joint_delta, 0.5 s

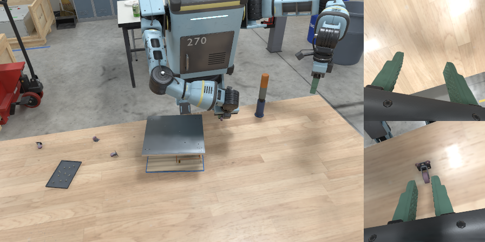R joints 77 6 -98 80 -81 82 -102, 290 32 50, -56 4 -83, 10 99 -2, 22. L joints 123 58 -111 99 -82 83 -87, 479 352 281, 0 0 -100, -81 58 0, 60. Torso joints 488. Base. Camera 1379 -349 927, -77 12 -62, 19 98 -4

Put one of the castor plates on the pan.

R493501498500496492500500 B500500500
